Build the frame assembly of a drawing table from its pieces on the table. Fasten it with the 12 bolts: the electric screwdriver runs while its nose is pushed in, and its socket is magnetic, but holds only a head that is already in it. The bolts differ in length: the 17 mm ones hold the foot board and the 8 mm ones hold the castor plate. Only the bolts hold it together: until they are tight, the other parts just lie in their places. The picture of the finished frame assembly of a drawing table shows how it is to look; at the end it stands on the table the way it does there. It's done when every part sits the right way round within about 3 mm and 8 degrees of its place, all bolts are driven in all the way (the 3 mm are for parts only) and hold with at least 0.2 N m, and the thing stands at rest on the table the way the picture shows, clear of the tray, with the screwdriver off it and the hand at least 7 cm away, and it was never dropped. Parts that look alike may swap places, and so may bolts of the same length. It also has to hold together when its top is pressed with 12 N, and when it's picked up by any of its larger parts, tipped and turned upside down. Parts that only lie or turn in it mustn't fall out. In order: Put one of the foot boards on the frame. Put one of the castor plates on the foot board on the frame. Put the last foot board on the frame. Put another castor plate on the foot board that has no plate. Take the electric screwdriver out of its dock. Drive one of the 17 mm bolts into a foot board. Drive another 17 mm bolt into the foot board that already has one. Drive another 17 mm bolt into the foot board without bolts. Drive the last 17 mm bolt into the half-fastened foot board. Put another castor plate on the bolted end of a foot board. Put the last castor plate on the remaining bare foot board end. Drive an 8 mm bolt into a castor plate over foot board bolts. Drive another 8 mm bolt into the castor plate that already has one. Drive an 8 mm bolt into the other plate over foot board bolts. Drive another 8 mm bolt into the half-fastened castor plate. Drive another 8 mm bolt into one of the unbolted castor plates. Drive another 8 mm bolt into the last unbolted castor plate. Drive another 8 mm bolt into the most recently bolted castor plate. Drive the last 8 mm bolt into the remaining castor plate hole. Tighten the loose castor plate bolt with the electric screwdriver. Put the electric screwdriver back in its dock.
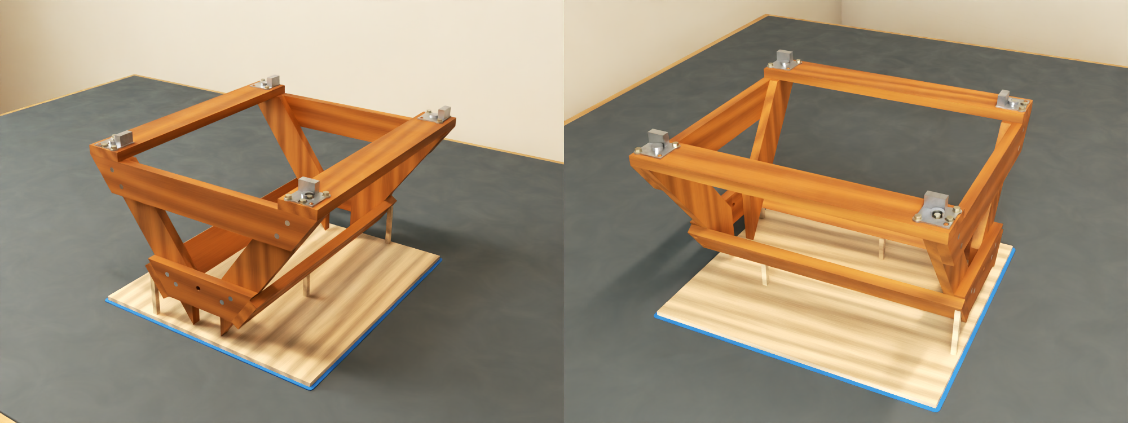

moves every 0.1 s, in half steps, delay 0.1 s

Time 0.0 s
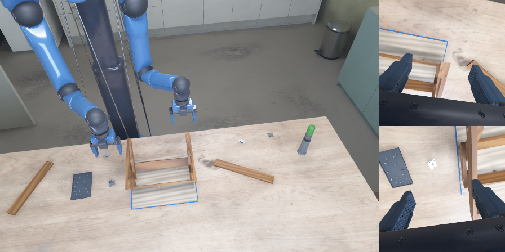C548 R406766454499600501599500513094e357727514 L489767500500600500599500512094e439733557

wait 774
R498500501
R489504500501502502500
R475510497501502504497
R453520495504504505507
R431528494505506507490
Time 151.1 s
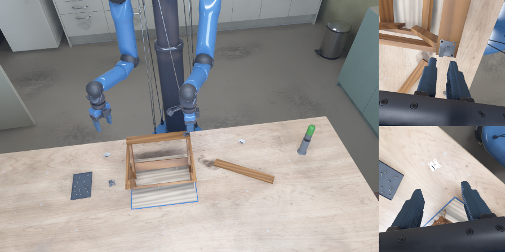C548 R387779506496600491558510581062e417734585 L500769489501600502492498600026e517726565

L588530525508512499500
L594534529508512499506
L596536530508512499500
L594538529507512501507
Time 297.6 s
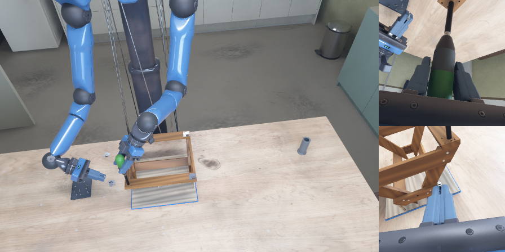C548 R401784432589543488486500401002e375729508 L426745419445576466554501416039e481724512

hold
L500508500
hold
hold
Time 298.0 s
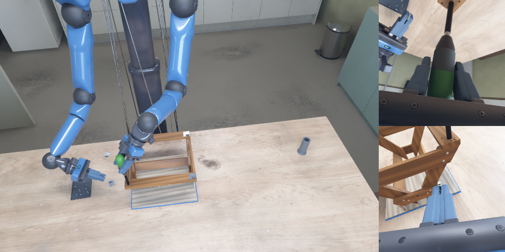C548 R401784432589543488486500401002e375729508 L426745419445576466553501415039e482724511

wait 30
L500504500
L501496502
L501484502
L498472501
L491460504500506500500
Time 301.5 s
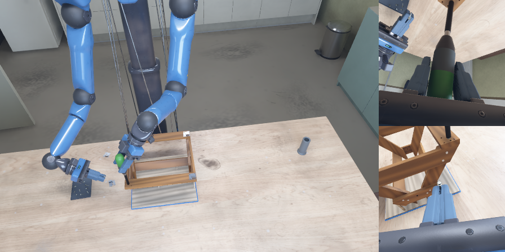C548 R401784432589543488486500401002e375729508 L426742418445576466553501415039e481724511

L472462516500520500500
L448470527501536497500
L423488538501556497500
L408500544500566500500
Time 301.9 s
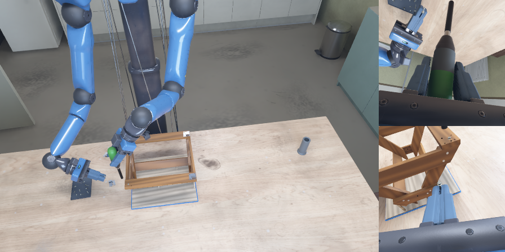C548 R401784432589543488486500401002e375729508 L415737424439577483528501404039e477720505

L408498544499568503500
L424500537499558503500
L452516526498538501500
R501498502 L476530516498522501500
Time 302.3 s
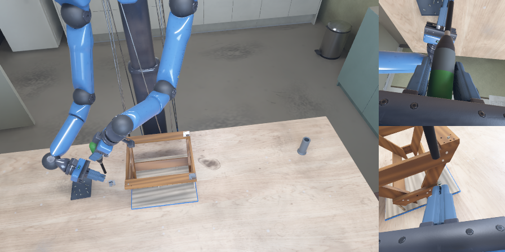C548 R400784432589543488486500401002e375729508 L398740432436577510485500401039e469713497

L493532509
L501524502
L503512501
R500498500
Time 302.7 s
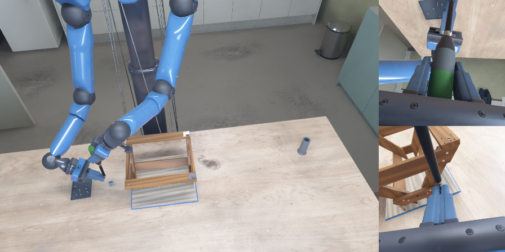C548 R401784432589543488486500401002e375729508 L398744433436576511483500401039e469714498

L500498500
hold
hold
hold
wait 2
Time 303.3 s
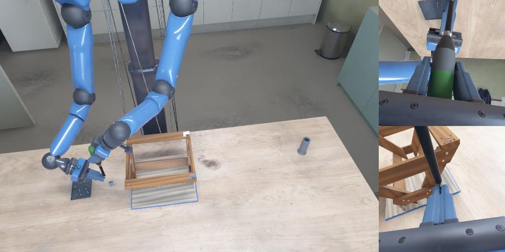C548 R401784432589543488486500401002e375729508 L398744433436576511483500401039e469714498

hold
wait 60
L500500500
hold
L501500502
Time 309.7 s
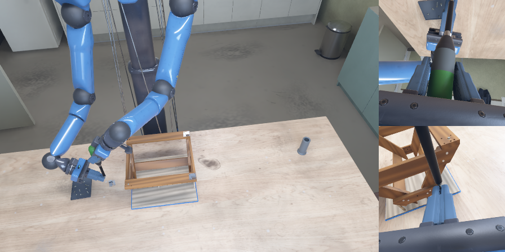C548 R401784432589543488486500401002e375729508 L398745433436576511483500401039e469713498

L501502502
hold
L501500502
L501500502
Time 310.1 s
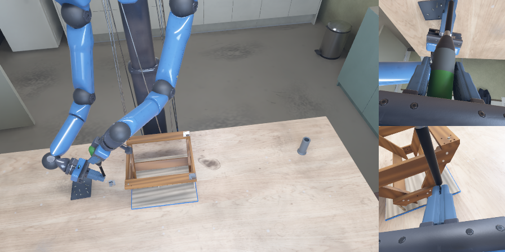C548 R401784432589543488486500401002e375729508 L398745433436576511483500401039e469714498

hold
L501500502
hold
L501500502502504499500
L501500504502510499500
L501500504503512501500
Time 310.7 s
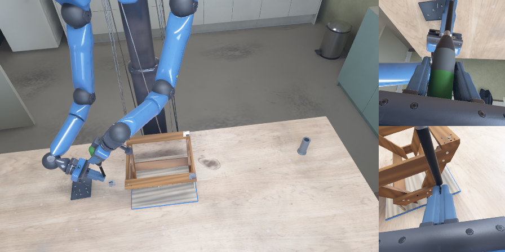C548 R401784432589543488487500401002e375729508 L398746433437576514478500402039e469713497

L501500504502512499500
L500500504500512500500
L500498504502512499500
L501498502502510499500
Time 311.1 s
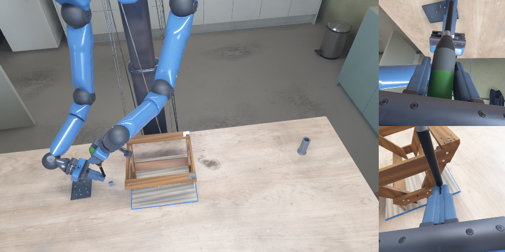C548 R401784432589543488487500401002e375729508 L398746433439576520470500405039e468711495

L501498502
hold
hold
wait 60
R500500500502500499514
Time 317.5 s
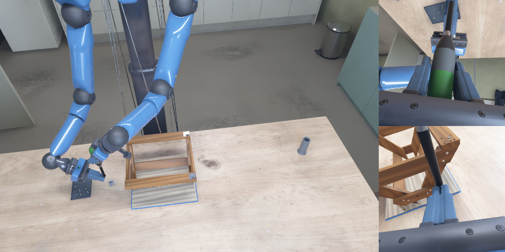C548 R401784432589543488487500401002e375729508 L398746433439576520469500405039e468710494

R500500500502500499507
hold
hold
hold
